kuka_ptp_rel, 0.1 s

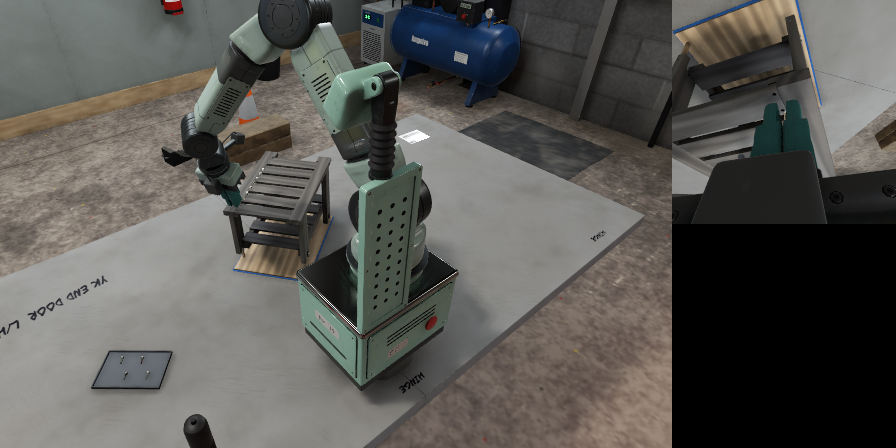R joints -9 29 23 118 -46 45 -56, 409 99 995, 17 -29 -94, 86 51 0, 6. Camera -491 473 1644, 63 -48 -61, -62 -79 -2

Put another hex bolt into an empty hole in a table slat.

PTP_REL {A1 0.16, A2 0.06, A3 -0.14, A4 0.13, A5 -0.18, A6 -0.25, A7 -0.05}
GRIP(0.0)
